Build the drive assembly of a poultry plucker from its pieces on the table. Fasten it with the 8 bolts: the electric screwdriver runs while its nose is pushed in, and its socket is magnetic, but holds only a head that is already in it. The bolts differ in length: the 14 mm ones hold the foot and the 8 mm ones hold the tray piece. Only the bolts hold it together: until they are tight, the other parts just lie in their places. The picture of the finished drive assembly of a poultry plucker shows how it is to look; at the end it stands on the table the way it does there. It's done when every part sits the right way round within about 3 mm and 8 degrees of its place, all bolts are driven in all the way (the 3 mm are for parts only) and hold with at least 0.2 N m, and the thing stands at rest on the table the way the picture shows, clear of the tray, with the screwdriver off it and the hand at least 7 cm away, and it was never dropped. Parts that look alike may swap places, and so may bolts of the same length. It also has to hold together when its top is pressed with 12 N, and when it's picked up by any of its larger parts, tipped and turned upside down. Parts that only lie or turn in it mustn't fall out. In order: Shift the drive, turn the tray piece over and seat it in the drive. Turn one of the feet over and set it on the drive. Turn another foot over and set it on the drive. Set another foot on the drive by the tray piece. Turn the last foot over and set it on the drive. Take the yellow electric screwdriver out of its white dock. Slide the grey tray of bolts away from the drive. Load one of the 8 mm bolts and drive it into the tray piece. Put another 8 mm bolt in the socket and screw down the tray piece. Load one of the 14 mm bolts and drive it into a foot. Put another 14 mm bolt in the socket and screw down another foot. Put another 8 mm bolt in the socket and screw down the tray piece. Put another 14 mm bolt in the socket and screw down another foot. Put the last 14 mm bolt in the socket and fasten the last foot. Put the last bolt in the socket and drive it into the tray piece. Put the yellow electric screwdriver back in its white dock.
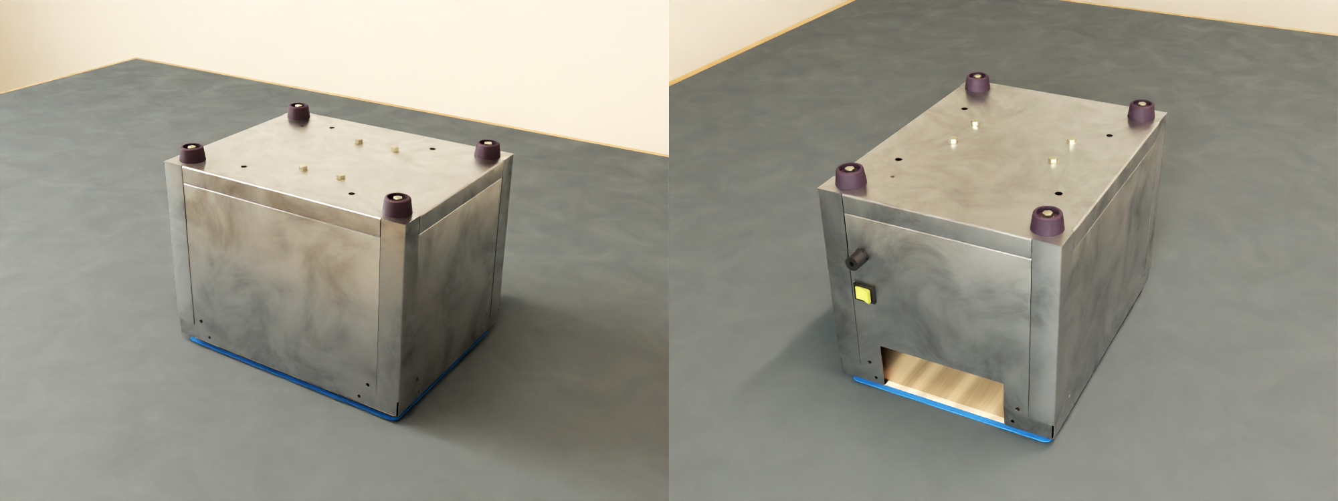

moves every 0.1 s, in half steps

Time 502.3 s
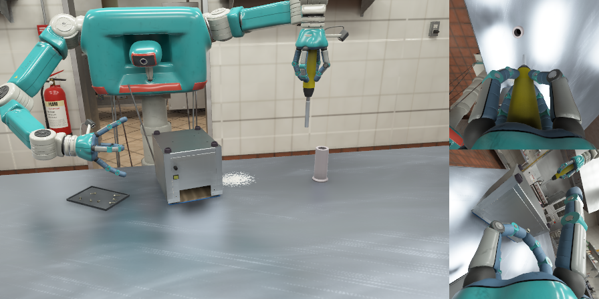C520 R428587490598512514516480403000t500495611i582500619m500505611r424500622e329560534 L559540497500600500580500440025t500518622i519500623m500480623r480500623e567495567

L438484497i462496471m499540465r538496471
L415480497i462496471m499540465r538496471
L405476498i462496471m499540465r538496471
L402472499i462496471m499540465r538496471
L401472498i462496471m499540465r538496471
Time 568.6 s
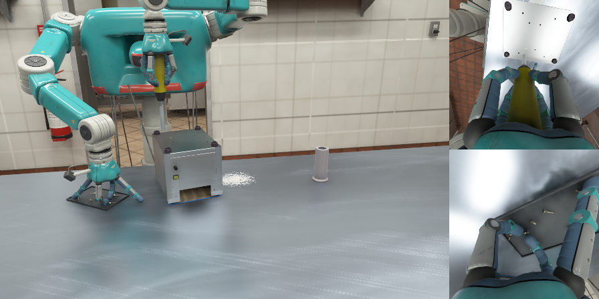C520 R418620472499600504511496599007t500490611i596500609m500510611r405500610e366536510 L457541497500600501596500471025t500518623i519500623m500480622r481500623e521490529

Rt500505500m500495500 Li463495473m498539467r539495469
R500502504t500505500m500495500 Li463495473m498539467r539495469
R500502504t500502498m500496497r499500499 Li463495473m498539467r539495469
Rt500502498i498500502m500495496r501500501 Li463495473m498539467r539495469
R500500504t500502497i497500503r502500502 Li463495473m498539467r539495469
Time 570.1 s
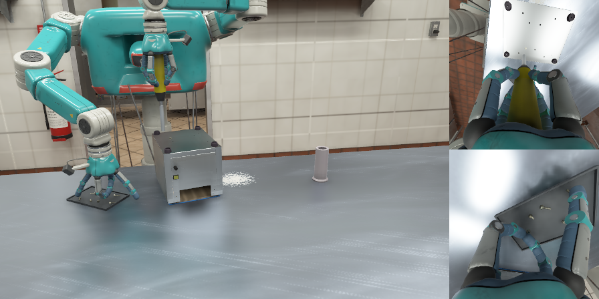C520 R418616472499600504511496599000t500495611i585500617m500506611r416500618e364533509 L457541497500600501596500471025t500518623i519500623m500480622r481500623e521490529

Rt500508493r504500502 Li463495473m498539467r539495469
Ri497500502m500487489 Li463495473m498539467r539495469
Ri497500501r504500502 Li463495473m498539467r539495469
Rr504500502 Li463495473m498539467r539495469
Rr504500502 Li463495473m498539467r539495469
Ri498500501 Li463495473m498539467r539495469
Ri498500501r502500501 Li463495473m498539467r539495469
Li463495473m498539467r539495469
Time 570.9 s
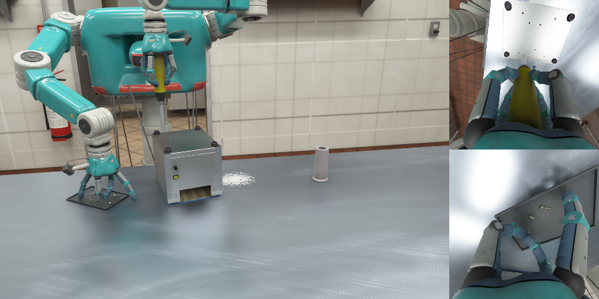C520 R418616472499600504511496599000t500495611i576500622m500505611r425500622e364533509 L457541497500600501596500471025t500518623i519500623m500480622r481500623e521490529

Li463495473m498539467r539495469
Rr501500500 Li463495473m498539467r539495469
Li463495473m498539467r539495469
Li463495473m498539467r539495469
Li463495473m498539467r539495469
Li463495473m498539467r539495469
Li463495473m498539467r539495469
Li463495473m498539467r539495469
Li463495473m498539467r539495469
Li463495473m498539467r539495469
Li463495473m498539467r539495469
Li463495473m498539467r539495469
Li463495473m498539467r539495469
Li463495473m498539467r539495469
Li463495473m498539467r539495469
Li463495473m498539467r539495469
Li463495473m498539467r539495469
Li463495473m498539467r539495469
Li463495473m498539467r539495469
Li463495473m498539467r539495469
Li463495473m498539467r539495469
Li463495473m498539467r539495469
Li463495473m498539467r539495469
Li463495473m498539467r539495469
Li463495473m498539467r539495469
Li463495473m498539467r539495469
Li463495473m498539467r539495469
Li463495473m498539467r539495469
R498502503498500499500 Li463495473m498539467r539495469
R498512503496500500500 Li463495473m498539467r539495469
R498518503493500500500t500505496m500493494 Li463495473m498539467r539495469
R500516504t500501500m500499500 Li463495473m498539467r539495469
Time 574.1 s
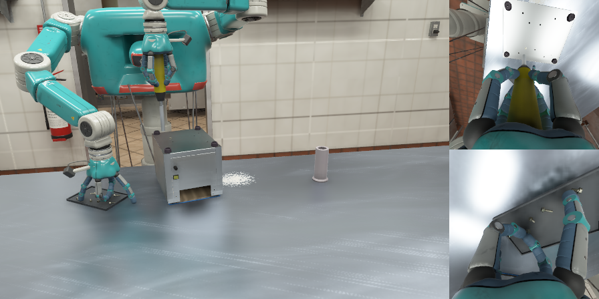C520 R418618472499600500511500599000t500495611i577500621m500506611r425500622e364534509 L457541497500600501596500471025t500518622i519500623m500480622r481500623e521490529

R498512503t500499500m500501500 Li463495473m498539467r539495469
Rt500497500i498500501m500503500 Li463495473m498539467r539495469
Rt500496500m500504500 Li463495473m498539467r539495469
R495506504t500497500m500503500 Li463495473m498539467r539495469
R496498502 Li463495473m498539467r539495469
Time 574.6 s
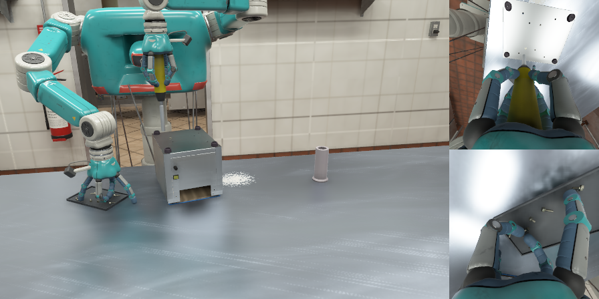C520 R418618472499600500511500599005t500491611i578500621m500509612r424500621e364534509 L457541497500600501596500471025t500518623i519500623m500480622r481500623e521490529

R495482501i497500502 Li463495473m498539467r539495469
R495474501 Li463495473m498539467r539495469
Ri502500499r497500499 Li463495473m498539467r539495469
R501492503i511500494r490500495 Li463495473m498539467r539495469
Rr488500494 Li463495473m498539467r539495469
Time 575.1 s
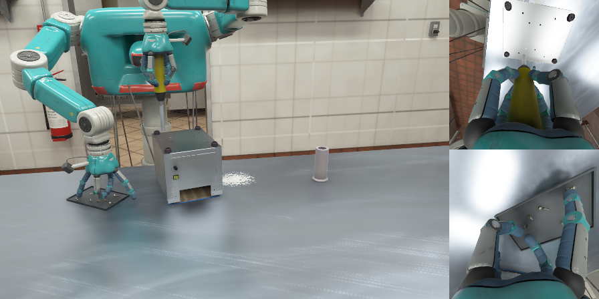C520 R418615472500600500511500599005t500491611i581500619m500509611r419500619e362532509 L457541497500600501596500471025t500518623i519500623m500480622r481500623e521490529

Ri513500492r489500493 Li463495473m498539467r539495469
Ri510500493r489500492 Li463495473m498539467r539495469
Ri509500493r492500493 Li463495473m498539467r539495469
Ri506500495r493500494 Li463495473m498539467r539495469
Li463495473m498539467r539495469
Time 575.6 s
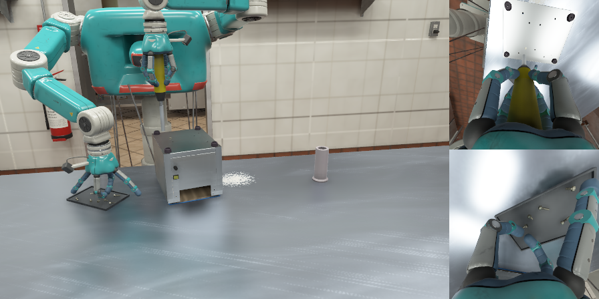C520 R418615472500600500511500599005t500491611i594500611m500509611r407500610e362532509 L457541497500600501596500471025t500518623i519500623m500480622r481500623e521490529

Ri502500498 Li463495473m498539467r539495469
Li463495473m498539467r539495469
Ri501500499 Li463495473m498539467r539495469
Li463495473m498539467r539495469
Li463495473m498539467r539495469
Li463495473m498539467r539495469
Li463495473m498539467r539495469
Li463495473m498539467r539495469
Li463495473m498539467r539495469
Li463495473m498539467r539495469
Li463495473m498539467r539495469
Li463495473m498539467r539495469
Li463495473m498539467r539495469
Li463495473m498539467r539495469
Li463495473m498539467r539495469
Li463495473m498539467r539495469
Li463495473m498539467r539495469
Li463495473m498539467r539495469
Li463495473m498539467r539495469
Li463495473m498539467r539495469
Li463494473m498539467r539495469
Li463494473m498539467r539495469
Li463494473m498539467r539495469
Li463494473m498539467r539495469
Li463494473m498539467r539495469
Li463494473m498539467r539495469
Li463494473m498539467r539495469
Li463494473m498539467r539495469
Li463494473m498539467r539495469
Li463494473m498539467r539495469
Li463494473m498539467r539495469
Li463494473m498539467r539495469
Li463494473m498539467r539495469
Li463494473m498539467r539495469
Li463494473m498539467r539495469
Li463494473m498539467r539495469
Li463494473m498539467r539495469
Li463494473m498539467r539495469
Li463494473m498539467r539495469
Li463494473m498539467r539495469
R499498502500502500500t500498500m500502500 Li463494473m498539467r539495469
R501500503500504500500 Li463494473m498539467r539495469
R502502501500506500500t500499500 Li463494473m498539468r539495470
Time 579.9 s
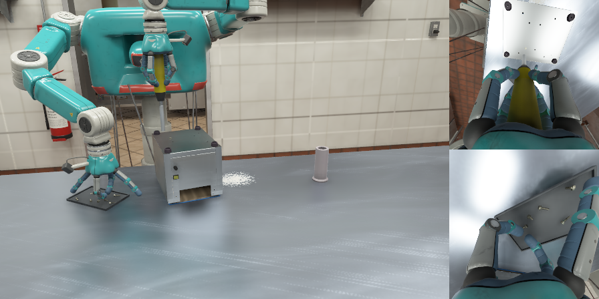C520 R418616472500600501513500599008t500489611i596500609m500510611r405500609e362532509 L457541497500600501596500471025t500518623i519500623m500480622r481500623e521490529

R503502499500506500500 Li463494473m498539468r539495470
R502502501500506500500 Li463494473m498539467r539495469
Li463494473m498539467r539495469
Li463494473m498539467r539495469
Li463494473m498539467r539495469
Li463494473m498539468r539495470
Li463494473m498539468r539495470
Li463494473m498539467r539495469
Li463494473m498539467r539495469
Li463494473m498539467r539495469
Li463494473m498539468r539495469
Li463494473m498539468r539495469
Li463494473m498539467r539495469
Li463494473m498539467r539495469
Li463494473m498539467r539495469
Li463494473m498539468r539495469
Li463494473m498539468r539495469
Li463494473m498539467r539495469
Li463494473m498539467r539495469
Li463494473m498539467r539495469
Li463494473m498539468r539495469
Li463494473m498539468r539495469
Li463494473m498539467r539495469
Li463494473m498539467r539495469
Li463494473m498539467r539495469
Li463494473m498539468r539495469
Li463494473m498539468r539495469
Li463494473m498539467r539495469
Li463494473m498539467r539495469
Li463494473m498539467r539495469
Li463494473m498539468r539495469
Li463494473m498539468r539495469
Li463494473m498539467r539495469
Li463494473m498539467r539495469
Li463494473m498539468r539495470
Li463494473m498539468r539495469
Li463494473m498539467r539495469
Li463494473m498539467r539495469
Li463494473m498539468r539495469
Li463494473m498539468r539495469
Li463494473m498539468r539495469
Li463494473m498539467r539495469
Li463494473m498539467r539495469
Li463494473m498539468r539495469
Li463494473m498539468r539495469
R500502500 Li463494473m498539468r539495469
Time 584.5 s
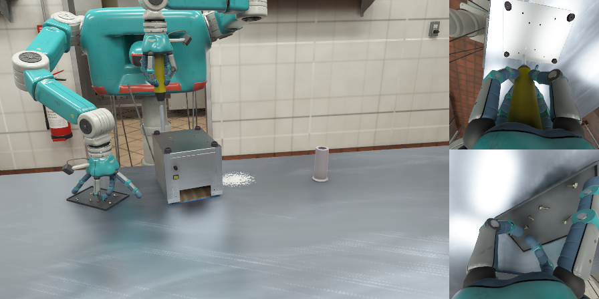C520 R418616472500600501516499599008t500489611i596500609m500511612r405500609e363533509 L457541497500600501596500471025t500518622i519500623m500480622r481500623e521490529

R502510501 Li463494473m498539467r539495469
R501514503 Li463494473m498539467r539495469
R499512502 Li463494473m498539468r539495469
R499508502 Li463494473m498539468r539495469
R501504503 Li463494473m498539468r539495469
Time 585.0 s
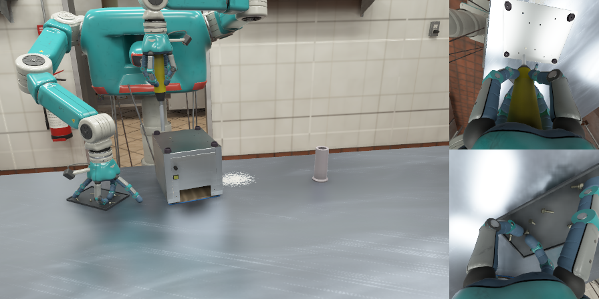C520 R418620472500600501516499599008t500489611i596500609m500511611r405500609e365535510 L457541497500600501596500471025t500518622i519500623m500480622r481500623e521490529

R501502503 Li463494473m498539467r539495469
Li463494473m498539467r539495469
L499496502i463494473m498539468r539495469
Rt500499501 Li463494473m498539468r539495469
Li463494473m498539468r539495469
Li463494473m498539467r539495469
Li463494473m498539467r539495469
Li463494473m498539468r539495469
Li463494473m498539468r539495469
Li463494473m498539468r539495469
Rt500498501 Li463494473m498539467r539495469
Rt500498502 Li463494473m498539467r539495469
Rm500501502 Li463494473m498539468r539495469
Li463494473m498539468r539495469
Li463494473m498539468r539495469
Rm500502502 Li463494473m498539467r539495469
Li463494473m498539467r539495469
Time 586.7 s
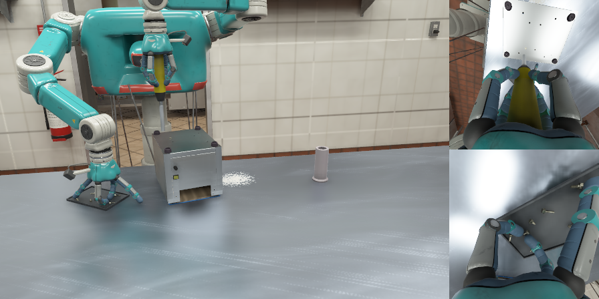C520 R418620472500600500516500599007t500489611i596500609m500510611r405500609e365536510 L456541497500600501596500471025t500518622i519500623m500480622r481500623e521490529

Li463494473m498539468r539495469
Li463494473m498539468r539495469
Li463494473m498539468r539495469
Rt500498502m500503502 Li463494473m498539468r539495470
Li463494473m498539467r539495469
Li463494473m498539468r539495469
Li463494473m498539468r539495469
Li463494473m498539468r539495469
Rt500504501m500497501r499500500 Li463494473m498539468r539495469
Rm500496501 Li463494473m498539468r539495469
Rt500505500m500495500 Li463494473m498539468r539495469
Rt500505500m500495500 Li463494473m498539468r539495469
Rt500501499m500498499 Li463494473m498539468r539495469
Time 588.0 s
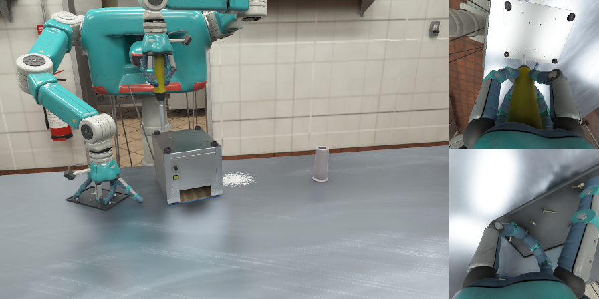C520 R418620472500600500516500599000t500495611i596500609m500506611r404500608e365536510 L456541497500600501596500471025t500518622i519500623m500480622r481500623e521490529

Rt500503498i497500502m500495497r502500502 Li463494473m498539468r539495469
R498500503i495500504m500495496r503500503 Li463494473m498539468r539495469
R499490502t500504498m500494497r504500503 Li463494473m498539468r539495469
R499480502m500494496r503500503 Li463494473m498539468r539495469
R500472500t500505497i496500503m500493495r503500502 Lt500475483i463494473m498539468r539495469
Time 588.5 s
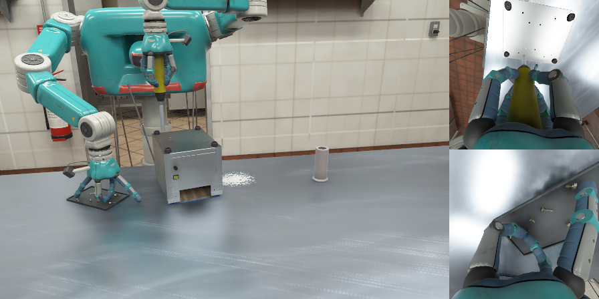C520 R418618472499600501516499599000t500495611i591500612m500506611r408500612e364535510 L456541497500600501596500471025t500518622i519500623m500480622r481500623e521490529

R499474502t500505496i496500503m500492494r505500504 Li463494473m498539468r539495469
R499484502t500506495i495500503m500491493r505500504 Li463494473m498539467r539495469
Ri495500503m500490492r506500504 Li463494473m498539467r539495469
Rt500507495i495500503m500489492r503500502 Li463494473m498539467r539495469
Rt500507494m500488491r502500501 Li463494473m498539467r539495469
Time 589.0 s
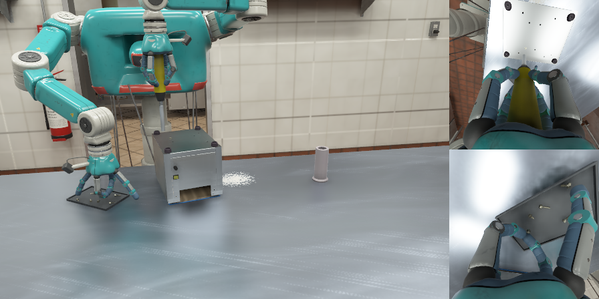C520 R418616472500600501516499599000t500495611i585500616m500506611r414500617e363533509 L456541497500600501596500471025t500519622i519500623m500480622r481500623e521490529

Rt500508494i496500502m500487490r504500502 Li463494473m498539467r539495469
Rt500508493i496500502m500487489r505500503 Li463494473m498539467r539495469
Ri496500502r506500503 Li463494473m498539467r539495469
Ri497500502r505500503 Li463494473m498539467r539495469
Rr504500502 Li463494473m498539467r539495469
Ri497500502r504500502 Li463494473m498539467r539495469
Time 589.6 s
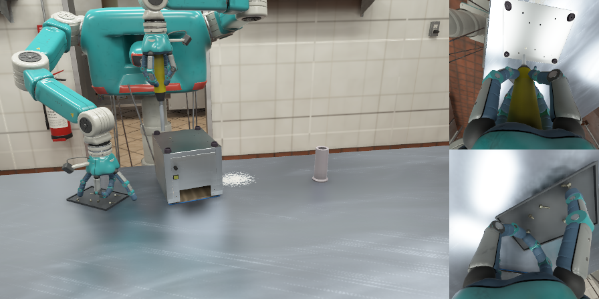C520 R418616472500600501516499599000t500495611i580500619m500506611r421500620e363533509 L456541497500600501596500471025t500519622i519500623m500480622r481500623e521490529

Ri497500502 Li463494473m498539467r539495469
Ri496500502 Li463494473m498539467r539495469
Rr502500501 Li463494473m498539467r539495469
Li463494473m498539467r539495469
Li463494473m498539467r539495469
Li463494473m498539467r539495469
Li463494473m498539468r539495470
Li463494473m498539468r539495470
Li463494473m498539467r539495469
Li463494473m498539467r539495469
Li463494473m498539467r539495469
Li463494473m498539467r539495469
Li463494473m498539468r539495470
Li463494473m498539468r539495470
Li463494473m498539467r539495469
Li463494473m498539467r539495469
Li463494473m498539467r539495469
Li463494473m498539468r539495470
Li463494473m498539468r539495470
Li463494473m498539467r539495469
Li463494473m498539467r539495469
Li463494473m498539467r539495469
Li463495473m498539468r539495470
Li463495473m498539468r539495470
Li463495473m498539467r539495469
Li463495473m498539467r539495469
Li463495473m498539467r539495469
Li463495473m498539468r539495470
Li463495473m498539468r539495470
Li463495473m498539467r539495469
Li463495473m498539467r539495469
Li463495473m498539467r539495469
R497506501 Li463495473m498539468r539495470
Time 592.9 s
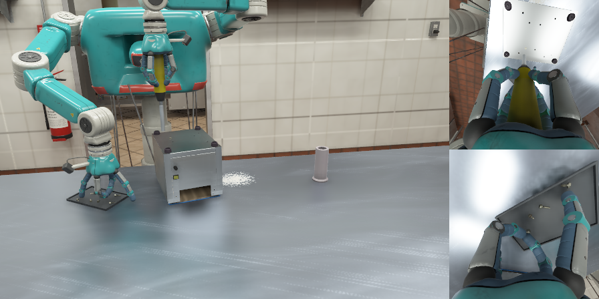C520 R418616472500600501516499599000t500495611i576500622m500506611r425500622e363533509 L456541497500600501596500471025t500519622i519500623m500480622r481500623e521490529

R497516498t500507494m500488490 Li463495473m498539468r539495470
R497518501t500503498m500495497 Li463495473m498539467r539495469
R499514502t500499500m500501500 Li463495473m498539467r539495469
R499512502t500498500m500502500 Li463495473m498539467r539495469
R496510502t500496500i498500501m500504500 Li463495473m498539468r539495470
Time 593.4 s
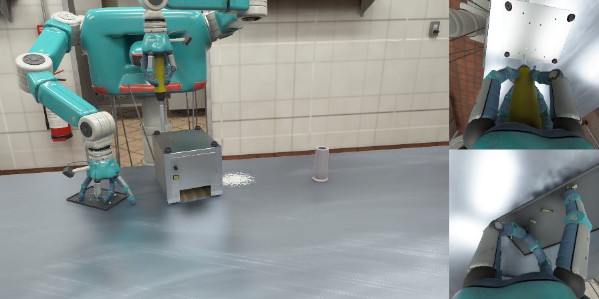C520 R418618471499600500516500599000t500494611i578500620m500506611r425500622e365535510 L457541497500600501596500471025t500519622i519500623m500480622r481500623e521490529

R496506502 Li463495473m498539468r539495470
R496502502e497496498 Li463495473m498539467r539495469
R495490504m500501500 Li463495473m498539467r539495469
R496478502i497500502 Li463495473m498539467r539495469
R499476502 Li463495473m498539468r539495470
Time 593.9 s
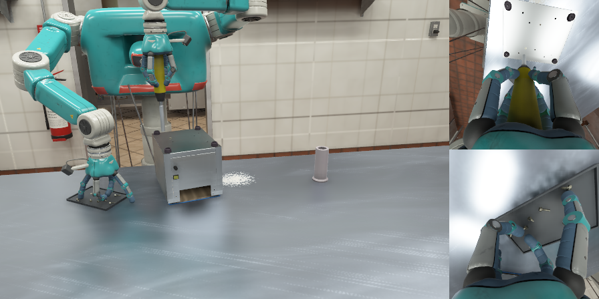C520 R418616471499600501516500599005t500491611i575500622m500510611r425500622e363533509 L456541497500600501596500471025t500519622i519500623m500480622r481500623e521490529

Ri508500496r491500495 Li463495473m498539468r539495470
Ri513500493r487500493 Li463495473m498539467r539495469
Ri516500490r484500490 Li463495473m498539467r539495469
Ri512500492 Li463495473m498539467r539495469
Ri509500493r491500493 Li463495473m498539468r539495470
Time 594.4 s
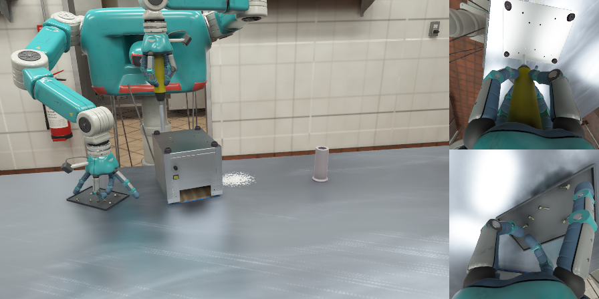C520 R418615472500600501516499599005t500491611i591500613m500510611r409500613e363532509 L456541497500600501596500471025t500519622i519500623m500480622r481500623e521490529

Ri506500495r494500495 Li463495473m498539468r539495470
Li463495473m498539467r539495469
Li463495473m498539467r539495469
Ri501500499r499500499 Li463495473m498539467r539495469
Li463495473m498539468r539495470
Li463495473m498539468r539495470
Li463495473m498539467r539495469
Li463495473m498539467r539495469
Li463495473m498539467r539495469
Li463495473m498539468r539495470
Li463495473m498539468r539495470
Li463495473m498539468r539495469
Li463495473m498539467r539495469
Li463495473m498539467r539495469
Li463495472m498539467r539495469
Li463495473m498539468r539495470
Li463495473m498539468r539495470
Li463495473m498539468r539495469
Li463495473m498539468r539495469
Li463495473m498539467r539495469
Li463495472m498539467r539495469
Li463495472m498539467r539495469
Li463495473m498539468r539495470
Li463495473m498539468r539495470
Li463495473m498539468r539495469
Li463495473m498539468r539495469
Li463495472m498539467r539495469
Li463495472m498539467r539495469
Li463495472m498539467r539495469
Li463495473m498539468r539495470
Li463495473m498539468r539495470
Li463495473m498539468r539495469
Li463495473m498539468r539495469
Li463495472m498539467r539495469
Li463495472m498539467r539495469
Li463495472m498539467r539495469
Li463495473m498539468r539495470
Li463495473m498539468r539495470
Li463495473m498539468r539495469
Li463495473m498539468r539495469
Li463495472m498539467r539495469
Li463495472m498539467r539495469
Li463495472m498539467r539495469
Rt500498500m500501500 Li463495473m498539468r539495470
R499498502 Li463495473m498539468r539495470
R499502502500502500500 Li463495473m498539468r539495469
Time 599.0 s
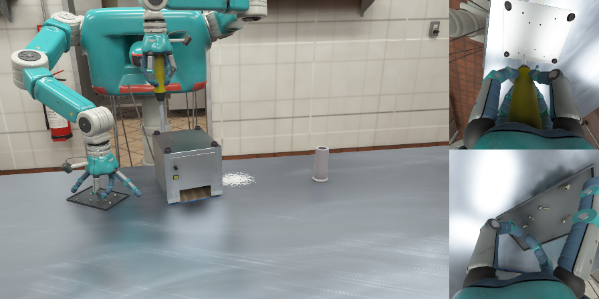C520 R418615472500600501516499599007t500490611i596500609m500510611r404500609e363532509 L456541497500600501596500471025t500519622i519500623m500480622r481500623e521490529

R502504501 Li463495473m498539468r539495469
R503502499500502500500 Li463495473m498539468r539495469
R503500499 Li463495472m498539467r539495469
Li463495472m498539467r539495469
Li463495472m498539467r539495469
